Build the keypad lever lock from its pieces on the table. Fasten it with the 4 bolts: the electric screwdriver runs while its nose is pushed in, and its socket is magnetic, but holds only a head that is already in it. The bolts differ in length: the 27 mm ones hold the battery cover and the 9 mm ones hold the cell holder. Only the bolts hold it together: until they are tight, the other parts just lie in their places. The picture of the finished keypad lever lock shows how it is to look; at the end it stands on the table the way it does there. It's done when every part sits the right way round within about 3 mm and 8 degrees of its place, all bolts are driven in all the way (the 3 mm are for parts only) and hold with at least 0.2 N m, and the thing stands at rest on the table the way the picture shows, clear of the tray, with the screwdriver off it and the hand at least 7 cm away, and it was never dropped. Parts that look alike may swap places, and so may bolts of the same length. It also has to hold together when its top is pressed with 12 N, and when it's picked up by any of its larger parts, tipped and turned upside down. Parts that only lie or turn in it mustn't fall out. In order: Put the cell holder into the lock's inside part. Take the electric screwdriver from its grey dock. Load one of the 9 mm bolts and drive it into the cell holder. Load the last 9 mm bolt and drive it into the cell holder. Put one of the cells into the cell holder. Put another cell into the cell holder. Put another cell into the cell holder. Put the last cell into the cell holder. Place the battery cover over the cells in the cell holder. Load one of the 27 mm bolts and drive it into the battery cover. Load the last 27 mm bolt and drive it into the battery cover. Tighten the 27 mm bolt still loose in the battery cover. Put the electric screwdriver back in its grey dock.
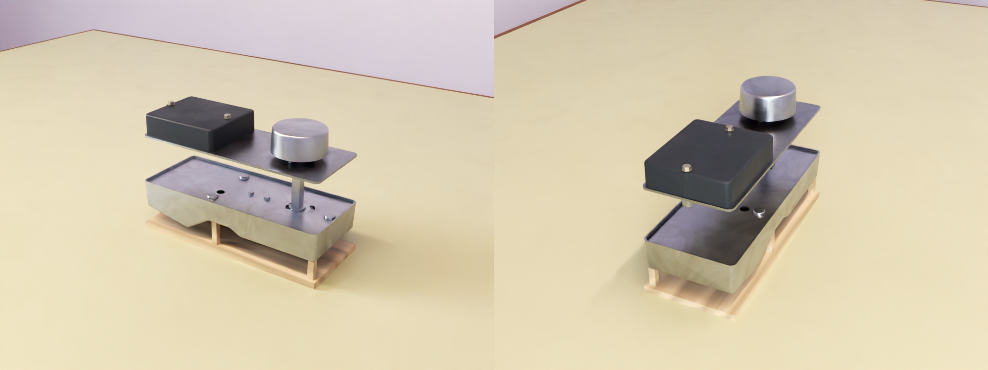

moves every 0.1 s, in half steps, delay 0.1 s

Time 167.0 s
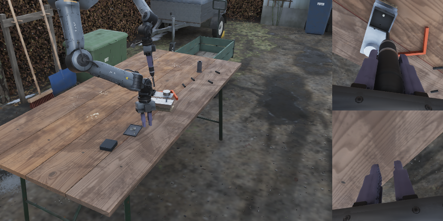C528 R474712598507598481594500533023e406610568 L477669714515599500502500600033e446568779

R458538544496534498500 L547498532499474512500
R456540544496536500500 L543502528500476518500
R456540546498536500500 L534504521498482518500
R454540548498536500500e500508548 L523502514497488512500
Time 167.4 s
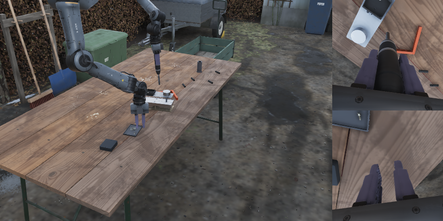C528 R464720608502597478600500506026e404613577 L487669721507600501481500598033e449567777

R458540546498532500500 L511500507499494506500
R465540539498528498500
R478536528498518498500
R489528513500508500500
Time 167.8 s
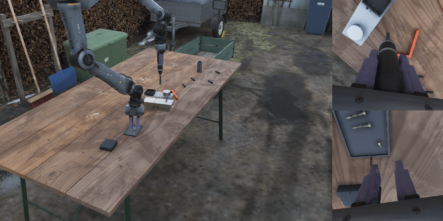C528 R455729617496597477598499481026e404615588 L491670723500600500476500597033e451567775

R500516502 L502498500
hold
hold
hold
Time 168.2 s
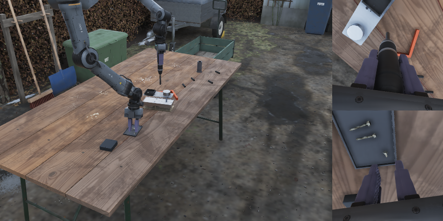C528 R454733619495597477598499478026e406615593 L491670723501600500476500597033e451567775

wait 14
R500504500500500500484
R502514500
R502520500498500502500
R504518500
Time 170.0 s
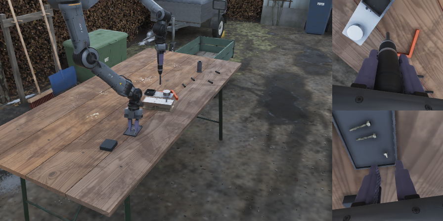C528 R454736619495597476598500478026e409615596 L491670723501600500476500597033e451567775

R502514500
R500510500
R500508500
R502510500
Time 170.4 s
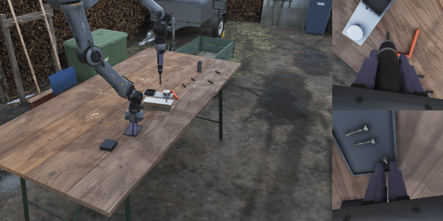C528 R454738619494597476598500478010e411614598 L491670723500600500476500597033e451567775

R502510500
hold
hold
hold
